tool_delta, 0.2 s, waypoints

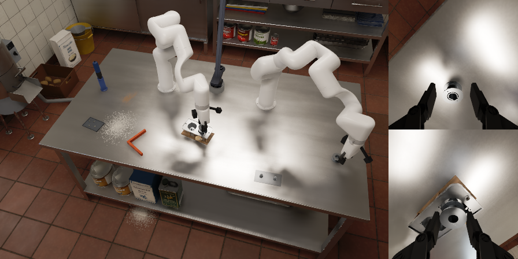R -8 1292 1150, 0 100 0, 28 0 -96, 48. L 720 1332 934, 0 100 0, -82 0 -58, 62. Camera 2156, -3 76 65, 100 4 0

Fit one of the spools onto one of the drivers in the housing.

R500500505500500500482
